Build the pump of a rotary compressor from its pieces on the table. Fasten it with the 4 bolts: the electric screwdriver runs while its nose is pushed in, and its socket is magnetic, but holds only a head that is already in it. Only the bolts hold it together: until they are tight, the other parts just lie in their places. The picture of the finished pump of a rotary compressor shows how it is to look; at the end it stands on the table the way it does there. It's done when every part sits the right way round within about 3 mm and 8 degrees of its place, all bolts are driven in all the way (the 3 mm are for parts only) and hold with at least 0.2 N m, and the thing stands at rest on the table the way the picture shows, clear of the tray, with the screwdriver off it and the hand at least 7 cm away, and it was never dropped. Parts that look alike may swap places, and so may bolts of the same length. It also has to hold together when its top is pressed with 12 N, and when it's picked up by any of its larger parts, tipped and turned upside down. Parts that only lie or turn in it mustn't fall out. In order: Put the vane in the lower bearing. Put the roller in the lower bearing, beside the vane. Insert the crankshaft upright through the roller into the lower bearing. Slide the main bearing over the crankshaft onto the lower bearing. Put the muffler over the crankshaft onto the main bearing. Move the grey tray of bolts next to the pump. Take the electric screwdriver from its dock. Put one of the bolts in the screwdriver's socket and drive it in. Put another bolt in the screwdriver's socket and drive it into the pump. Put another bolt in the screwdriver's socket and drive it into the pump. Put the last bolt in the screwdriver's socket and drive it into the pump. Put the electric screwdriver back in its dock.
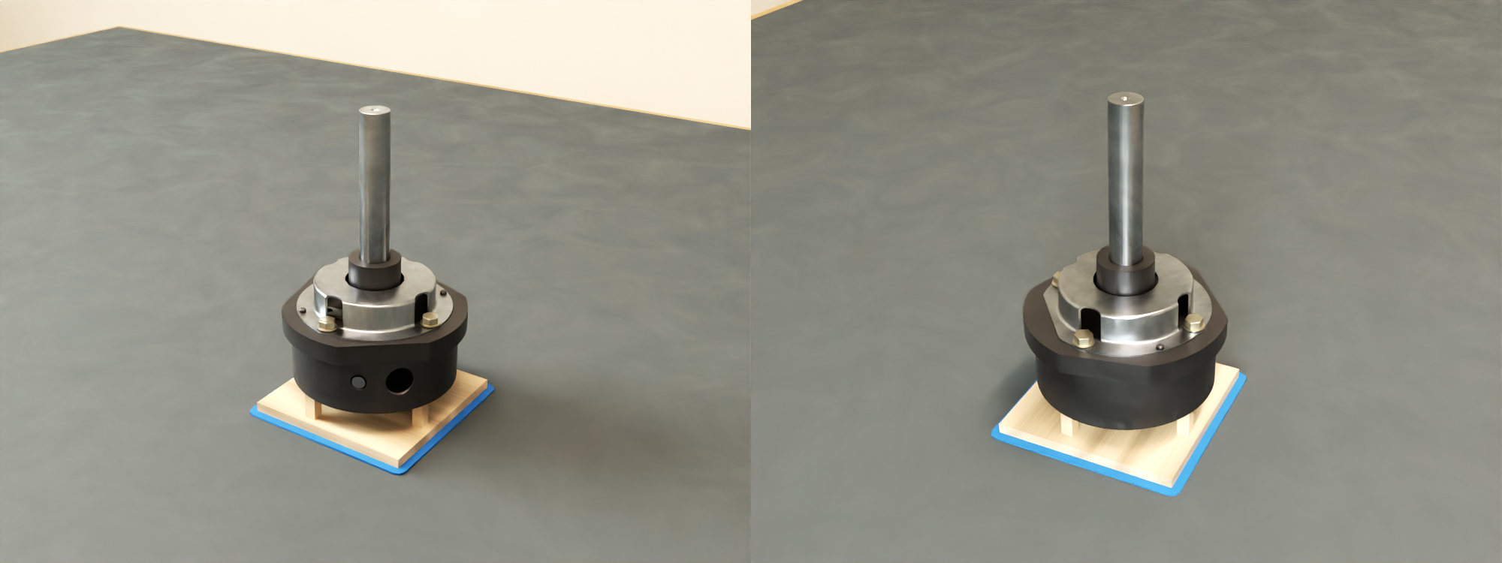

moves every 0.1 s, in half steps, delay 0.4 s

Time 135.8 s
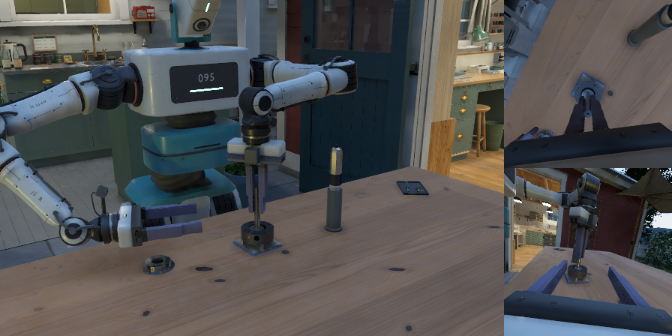C518 R470607500598497521521500402100e353556505 L504611517500600501596500471014e560536565

hold
R500500500500500500512
R494500498499500502500 L501498503
R485502494498500506500 L502498505
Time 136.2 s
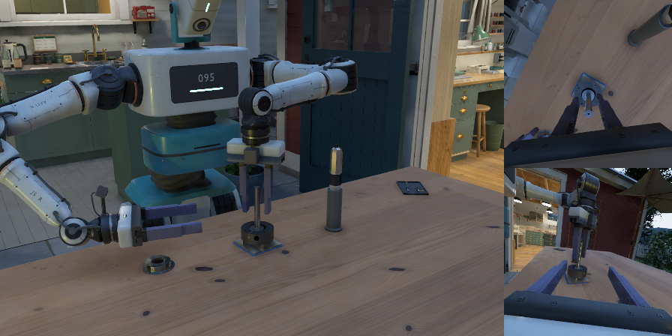C518 R470607500598497521521500402100e353556505 L503612517500600501596500471044e560537565

R470506485497500512500 L505494513
R456508477497500518500 L507488520
R437510469493500525500 L510484528
R423512461491500531500 L511484535e522484525
R416514458490500533500 L518486545500498500500
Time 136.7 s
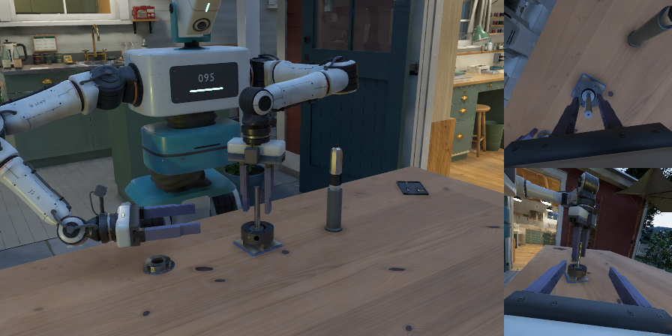C518 R467607499598501521521499402112e351554506 L504611518500600501596500471044e561536566

R413514459490498533500 L526488557502496501540
R411512458490498533500 L535492567502494501540
R410512457492500534500 L540498574500492500540
R408510456491500535500 L548502575500490500540
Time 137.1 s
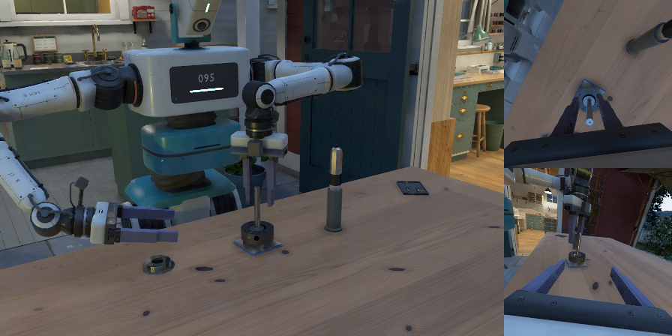C518 R455609493596518520521499402112e345547512 L506608523500600501596500471044e564534569

R409510459490498535500 L561506576502488501536
R411514460490498533500 L569510573502490501500e545502598
R409516459492498534500e493494510 L570510571503492499500
R410516457491498535500 L576508567503492499500
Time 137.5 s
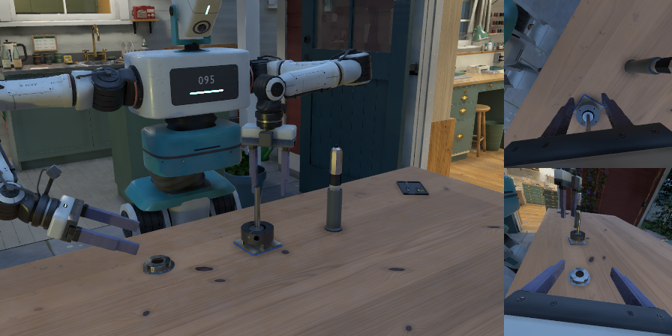C518 R435612483588543519522497403112e340540520 L513606538500600500597500475076e574533581

R409516455491498535500 L582504563503494499500
R410510455491498535500 L586500558500496500500
R411510458491498535500 L585506560501496498500
R409508459490498535500 L585508560
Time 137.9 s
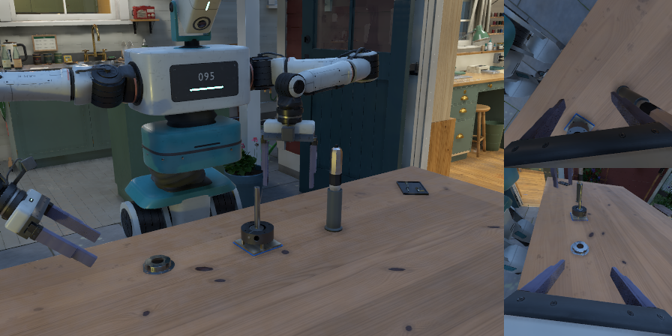C518 R412615473571568516524496403112e337536524 L529609556500600500599500483112e585535610

R408508456490498533500 L586510558503498499500
R404508455492498534500 L588508555
R403508452493498536500 L591504552501498498500
R404506450491498535500 L592504550501498498500
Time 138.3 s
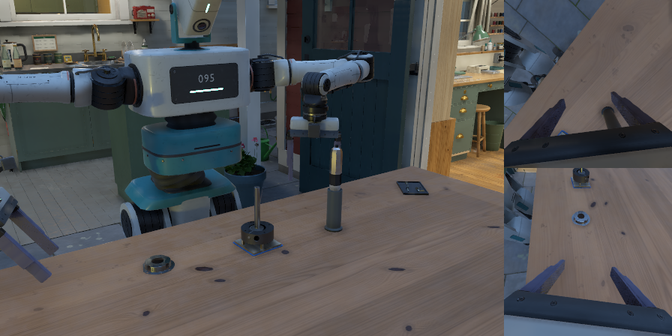C518 R392617463551586511526497404112e338535524 L548609569500600500599500487112e585538637

R405506453491498535500 L592508550
R415504459493498532500 L592508550501498498500
R427502467493498527500 L588506548
R445502476495498522500 L576506541
